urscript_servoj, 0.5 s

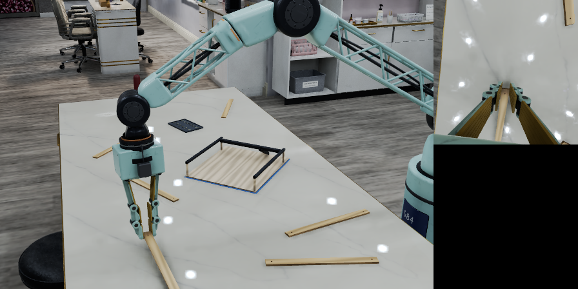R joints 3 55 69 6 57 76, 994 -20 53, -2 9 -100, -99 -13 0, 22. Torso joints 7. Base. Camera 1134 1190 786, -25 -89 -38, -96 28 -1
servoj([0.0530, 0.9534, 1.2096, 0.1083, 1.0030, 1.3308])
rq_move(223)
set_torso([0.007])
set_base([0.000, 0.000, 0.0000])

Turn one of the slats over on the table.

servoj([0.0227, 0.9650, 1.2438, 0.0098, 0.9364, 1.4151])
rq_move(235)
set_base([0.000, 0.000, 0.0001])
